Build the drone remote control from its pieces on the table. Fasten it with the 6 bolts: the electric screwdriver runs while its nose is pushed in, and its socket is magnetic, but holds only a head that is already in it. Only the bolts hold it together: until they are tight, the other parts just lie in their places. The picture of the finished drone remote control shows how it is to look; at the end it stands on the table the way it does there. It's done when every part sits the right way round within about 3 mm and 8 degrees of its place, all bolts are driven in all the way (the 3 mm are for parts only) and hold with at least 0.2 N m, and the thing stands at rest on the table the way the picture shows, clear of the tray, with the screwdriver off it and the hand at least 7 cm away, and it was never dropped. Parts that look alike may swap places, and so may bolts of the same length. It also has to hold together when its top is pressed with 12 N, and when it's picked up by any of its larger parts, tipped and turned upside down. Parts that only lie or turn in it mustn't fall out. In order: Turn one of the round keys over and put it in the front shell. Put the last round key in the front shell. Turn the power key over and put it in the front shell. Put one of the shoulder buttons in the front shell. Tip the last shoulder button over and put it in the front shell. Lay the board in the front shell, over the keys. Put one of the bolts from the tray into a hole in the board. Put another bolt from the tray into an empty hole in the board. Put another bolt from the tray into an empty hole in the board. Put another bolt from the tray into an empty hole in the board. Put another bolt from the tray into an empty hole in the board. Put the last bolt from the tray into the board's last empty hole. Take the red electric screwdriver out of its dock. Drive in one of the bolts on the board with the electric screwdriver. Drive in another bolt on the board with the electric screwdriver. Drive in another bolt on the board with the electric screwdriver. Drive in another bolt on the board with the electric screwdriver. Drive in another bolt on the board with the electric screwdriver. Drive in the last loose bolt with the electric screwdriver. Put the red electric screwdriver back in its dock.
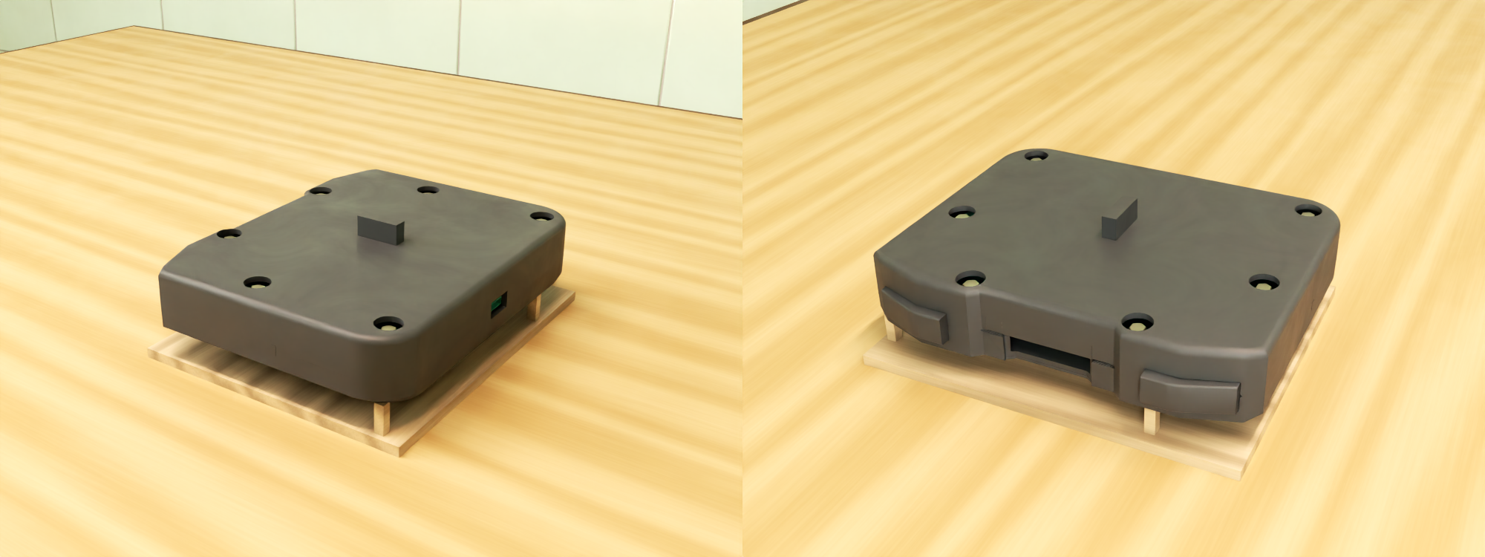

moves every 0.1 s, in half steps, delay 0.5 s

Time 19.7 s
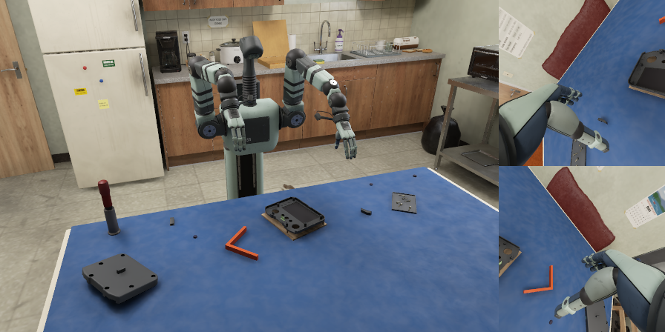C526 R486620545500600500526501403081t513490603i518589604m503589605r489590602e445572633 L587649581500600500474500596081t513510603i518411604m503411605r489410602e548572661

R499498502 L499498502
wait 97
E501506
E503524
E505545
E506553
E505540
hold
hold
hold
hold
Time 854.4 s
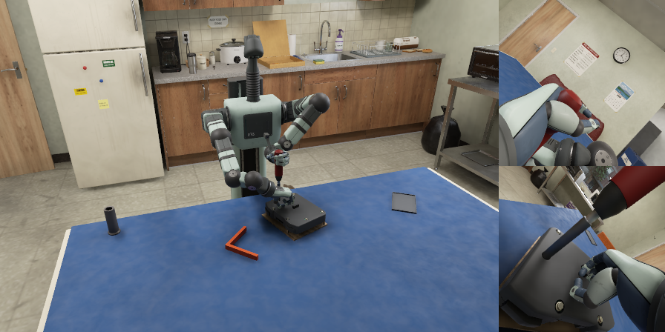C526 R529696557523597506594476525000t515530590i516549592m505537562r492534555e466638600 L517646562450478416414513549007t515482605i515464601m505461570r491465567e571614633

hold
L502506504
hold
L500506502
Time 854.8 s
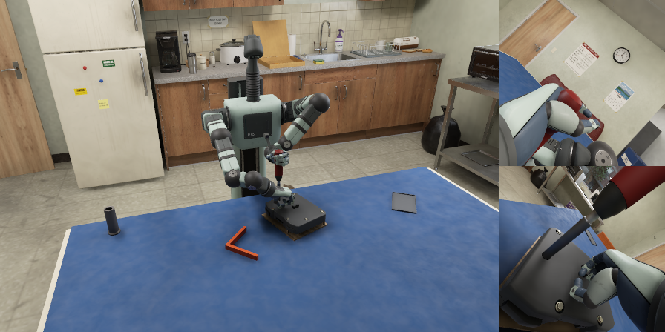C526 R529696557523597506594476525000t515530590i516549592m505537562r492534555e466638600 L517646562450478416414513549007t515482605i515464601m505461570r491465567e571614633

L500506502
hold
hold
L502506502
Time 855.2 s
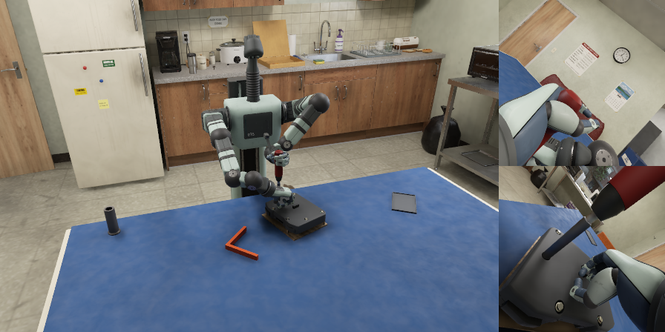C526 R529696558523597506594476525000t515530590i516549592m505537562r492534555e466638600 L517646562450478416414513548007t515482605i515464601m505461570r491465567e570614633

hold
hold
hold
L500506502
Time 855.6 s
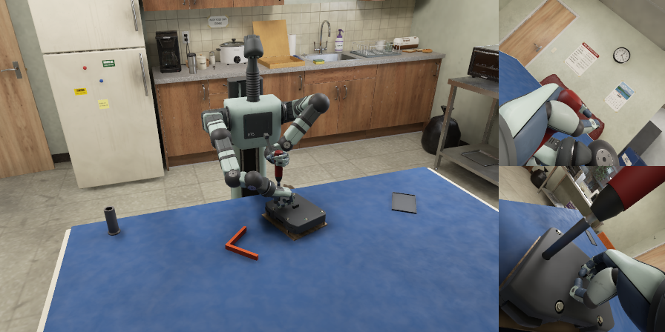C526 R529696558523597506594476525000t515530590i516549592m505537562r492534555e466638600 L517646562450478416414513548007t515482605i515464601m505461570r491465567e570614633

hold
hold
L502506504
hold
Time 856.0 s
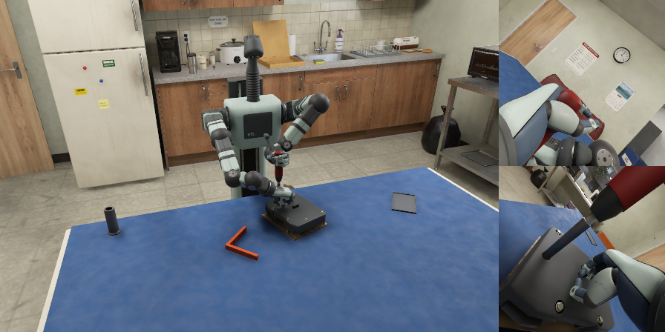C526 R529696558523597506594476525000t515530590i516549592m505537562r492534555e466638600 L517647562450478416414513548007t515482605i515464601m505461570r491465567e570614633

hold
hold
L500506502
hold
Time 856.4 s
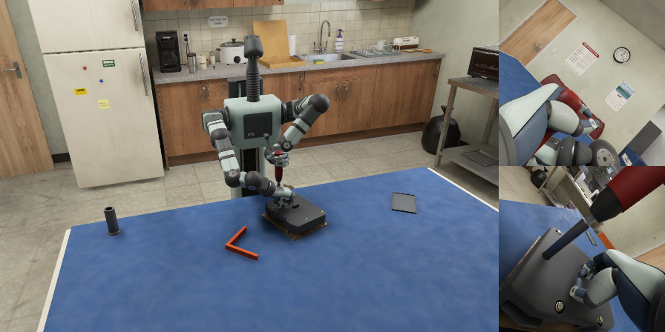C526 R529696558523597506594476525000t515530590i516549592m505537562r492534555e466638600 L517647562450478416414513548007t515482605i515464601m505461570r491465567e570615633

hold
hold
hold
L500506502
